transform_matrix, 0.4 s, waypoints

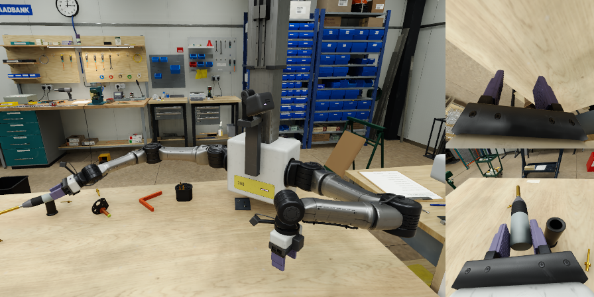R 623 -730 133, 87 -38 -33, -40 -92 0, 37. L 450 290 141, 0 0 -100, -99 17 0, 56. Base. Camera 1063 489 689, -79 -53 -32, -56 83 -1
right matrix: 0.302 -0.400 0.865 0.623 -0.127 -0.916 -0.380 -0.730 0.945 0.005 -0.328 0.133; gripper: 0.037
left matrix: -0.172 -0.985 0.000 0.450 -0.985 0.172 0.002 0.290 -0.002 0.000 -1.000 0.141; gripper: 0.056
base: 0.000 0.000 0.000

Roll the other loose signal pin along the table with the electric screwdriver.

right matrix: 0.312 -0.276 0.909 0.652 -0.083 -0.961 -0.263 -0.715 0.946 0.006 -0.323 0.070; gripper: 0.000
left matrix: -0.172 -0.985 0.001 0.451 -0.985 0.172 0.002 0.290 -0.002 0.000 -1.000 0.142
